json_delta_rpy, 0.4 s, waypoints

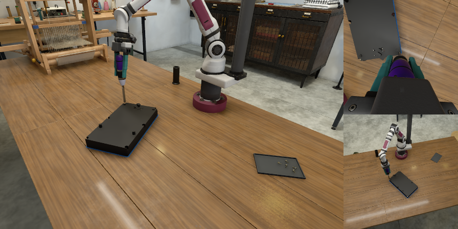R 358 -235 184, 23 10 -97, 29 -96 -3, 34. Camera 803 615 538, -57 -64 -52, -75 66 1

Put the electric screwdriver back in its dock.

{"arm": {"position": {"x": -25.3, "y": -8.3, "z": 21.8}, "rotation": {"roll": -1.7, "pitch": 0.3, "yaw": -7.7}, "grip": 0.01}}
